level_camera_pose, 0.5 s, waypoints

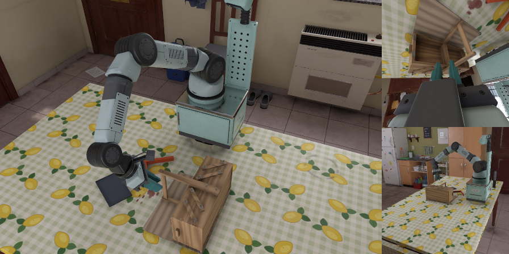R -125 774 634, 54 82 20, -29 -4 96, 20. Camera 1735, -1 64 76, 100 2 0
R469693408554582520471496596020

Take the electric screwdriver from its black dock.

R448691436547586518477493597032
